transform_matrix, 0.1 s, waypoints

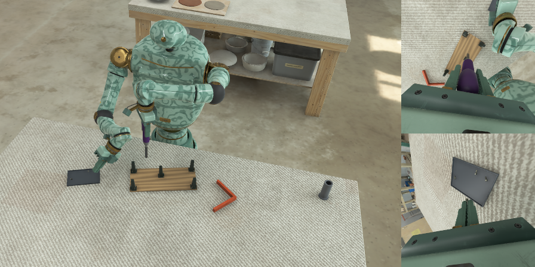R 574 -208 67, 41 -49 -77, -65 43 -62, 2. L 522 16 309, 0 -1 -100, -82 -57 1, 35. Base. Camera 1794 445 1441, -76 -12 -65, -21 98 7
right matrix: -0.637 -0.654 0.409 0.574 -0.757 0.430 -0.492 -0.208 0.146 -0.623 -0.768 0.067; gripper: 0.002
left matrix: 0.571 -0.821 0.000 0.522 -0.821 -0.571 -0.012 0.016 0.010 0.006 -1.000 0.309; gripper: 0.035
base: 0.000 0.000 0.000

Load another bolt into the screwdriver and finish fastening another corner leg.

right matrix: -0.451 -0.627 0.635 0.558 -0.820 0.009 -0.573 -0.181 0.353 -0.779 -0.518 0.078; gripper: 0.000
left matrix: 0.571 -0.821 0.001 0.522 -0.821 -0.571 -0.012 0.017 0.010 0.006 -1.000 0.311; gripper: 0.025
base: 0.000 -0.001 0.000
